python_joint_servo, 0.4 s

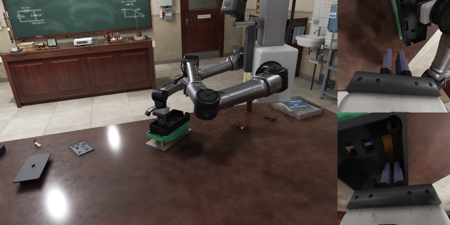R joints 69 10 -79 69 69 -88 2, 593 -8 96, -1 2 -100, 82 -57 -2, 7. L joints 82 32 -69 120 88 -99 114, 434 74 308, 10 -15 -98, 46 -87 18, 14. Torso joints 313. Base. Camera 474 1374 779, 5 -91 -41, -100 -3 -6
right.servo_j([1.209, 0.174, -1.378, 1.201, 1.209, -1.540, 0.031])
right.gripper.move(0.007)
left.servo_j([1.431, 0.560, -1.199, 2.094, 1.541, -1.728, 1.989])
left.gripper.move(0.014)
torso.move(0.313)
base.move(0.000, 0.000, 0.000)

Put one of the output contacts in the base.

right.servo_j([1.210, 0.173, -1.378, 1.199, 1.209, -1.540, 0.030])
right.gripper.move(0.022)
